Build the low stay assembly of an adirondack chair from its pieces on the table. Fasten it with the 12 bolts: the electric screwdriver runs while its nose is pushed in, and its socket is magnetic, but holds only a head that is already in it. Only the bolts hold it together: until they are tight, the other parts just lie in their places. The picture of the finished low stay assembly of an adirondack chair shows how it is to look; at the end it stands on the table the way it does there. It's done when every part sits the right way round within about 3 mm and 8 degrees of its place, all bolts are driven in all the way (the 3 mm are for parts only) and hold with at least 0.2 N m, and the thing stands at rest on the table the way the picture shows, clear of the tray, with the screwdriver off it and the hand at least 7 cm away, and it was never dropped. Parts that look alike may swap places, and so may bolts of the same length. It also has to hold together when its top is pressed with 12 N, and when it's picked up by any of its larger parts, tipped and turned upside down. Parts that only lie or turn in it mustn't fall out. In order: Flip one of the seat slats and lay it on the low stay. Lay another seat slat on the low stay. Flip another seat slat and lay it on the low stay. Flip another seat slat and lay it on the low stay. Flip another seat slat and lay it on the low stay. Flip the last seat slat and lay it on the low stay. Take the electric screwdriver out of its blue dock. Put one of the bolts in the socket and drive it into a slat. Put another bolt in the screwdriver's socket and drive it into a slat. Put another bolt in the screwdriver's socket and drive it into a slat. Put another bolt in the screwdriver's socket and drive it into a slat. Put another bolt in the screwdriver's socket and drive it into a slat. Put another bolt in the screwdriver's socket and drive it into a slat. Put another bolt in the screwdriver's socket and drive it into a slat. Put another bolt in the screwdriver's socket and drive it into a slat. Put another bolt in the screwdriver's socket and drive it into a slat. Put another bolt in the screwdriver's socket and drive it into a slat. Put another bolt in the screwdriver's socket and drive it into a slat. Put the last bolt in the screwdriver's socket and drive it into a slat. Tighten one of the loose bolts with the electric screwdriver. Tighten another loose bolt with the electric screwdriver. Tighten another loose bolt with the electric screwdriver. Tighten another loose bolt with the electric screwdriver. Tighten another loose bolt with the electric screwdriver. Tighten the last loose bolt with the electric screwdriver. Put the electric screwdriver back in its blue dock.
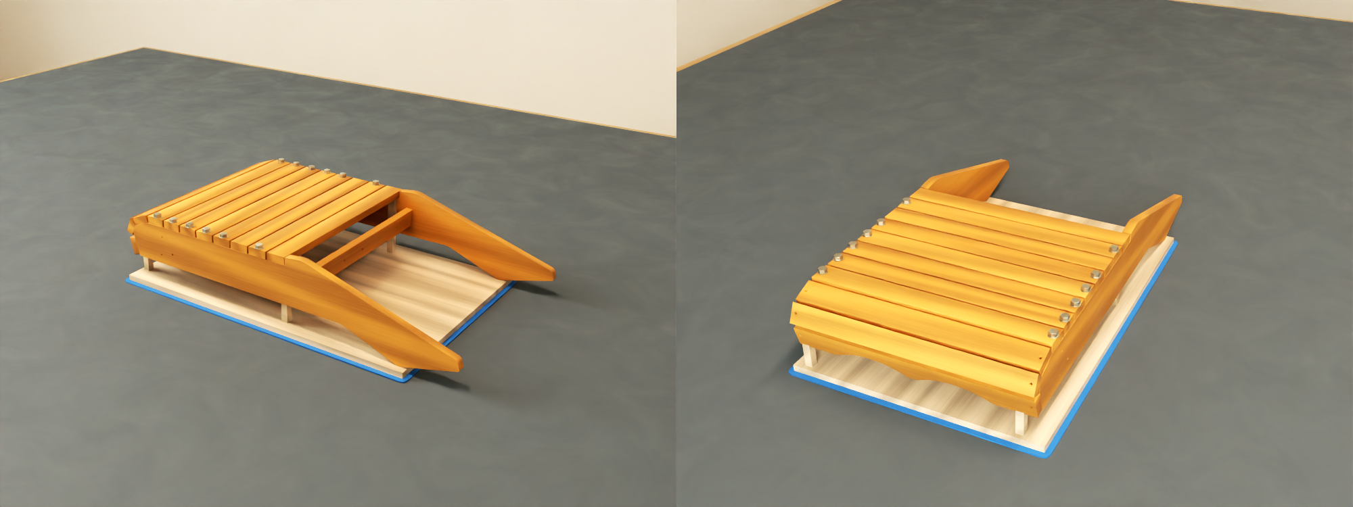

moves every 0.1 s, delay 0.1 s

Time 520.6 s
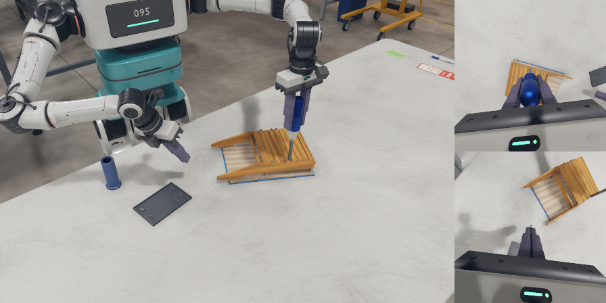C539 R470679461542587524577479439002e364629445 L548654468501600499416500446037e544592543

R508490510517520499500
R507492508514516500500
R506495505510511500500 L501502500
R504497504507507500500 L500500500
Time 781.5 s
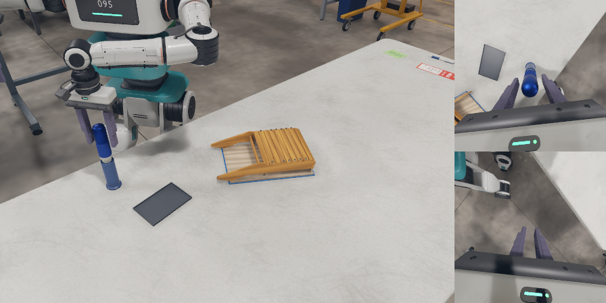C539 R321638498496600501480501402022e276594552 L411657455500600498402501522062e482593474

L499461500
L499465500
L500471500
L501478499
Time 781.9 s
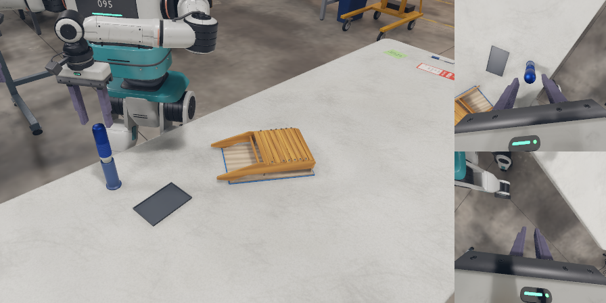C539 R321638498496600501480501402022e276594552 L411643455500600498402501521062e481587474

L501485499
L500492500
L500497500
hold
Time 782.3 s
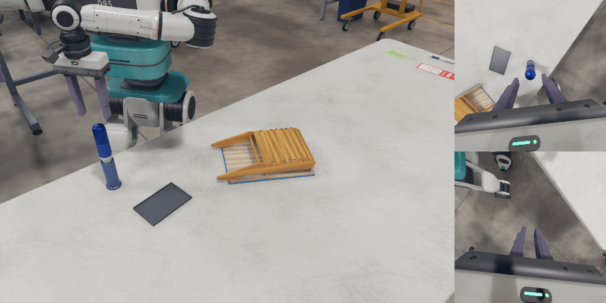C539 R321638498496600501480501402022e276594552 L411638455500600499402501522062e481584475

hold
hold
hold
hold
